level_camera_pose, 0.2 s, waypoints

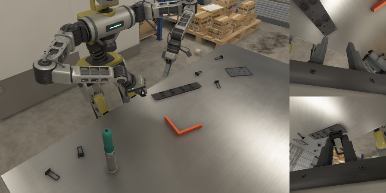R -11 703 924, 45 78 45, -89 44 13, 21. L 111 681 1051, -25 92 -30, -27 -37 -89, 40. Base. Camera 1590, 0 62 78, 100 0 0
R497676481545578545411544513021 L528670513475592470473463411040 B500500500

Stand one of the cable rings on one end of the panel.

R503671488550570551415529544000 L524664510463584460459447426033
